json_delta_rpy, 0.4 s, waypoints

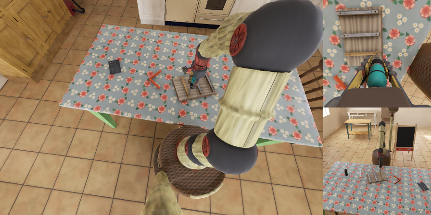R 423 -177 929, 0 -1 -100, -100 8 0, 34. Base. Camera 32 171 1632, 38 -13 -91, -31 -95 0

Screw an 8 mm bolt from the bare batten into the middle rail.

{"arm": {"position": {"x": -1.5, "y": 0.6, "z": -6.3}, "rotation": {"roll": -0.2, "pitch": 0.2, "yaw": 0.0}, "grip": 0.00}, "base": {"forward": -0.1, "left": -0.2, "turn_left": 0.0}}
